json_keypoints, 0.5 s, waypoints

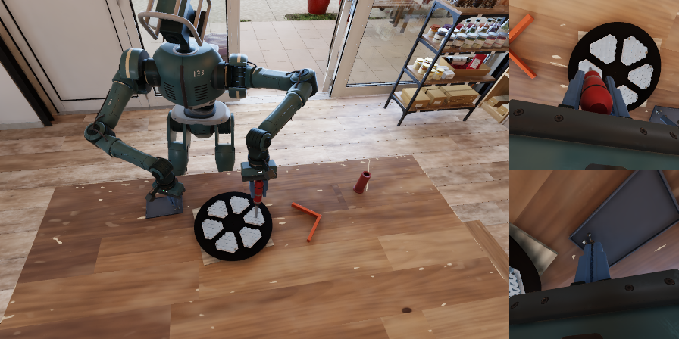R 472 -28 43, -1 2 -100, -29 -96 -2, 2. L 547 311 228, 25 5 -97, 19 -98 0, 30. Base. Camera 1100 282 983, -66 1 -75, -2 100 4
{"right": {"points": [473.2, -30.6, 162.8, 475.5, -17.6, 43.0, 469.3, -38.2, 42.6]}, "left": {"points": [516.0, 305.6, 343.6, 551.2, 286.8, 227.8, 541.9, 335.4, 227.6]}, "base": [0.0, 0.0, 0.000]}

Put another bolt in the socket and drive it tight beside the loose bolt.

{"right": {"points": [480.0, -59.6, 174.7, 469.9, -12.4, 64.4, 472.9, -31.3, 57.8]}, "left": {"points": [491.1, 203.4, 370.5, 521.3, 193.6, 254.4, 521.4, 213.6, 254.4]}, "base": [0.0, -0.1, 0.000]}
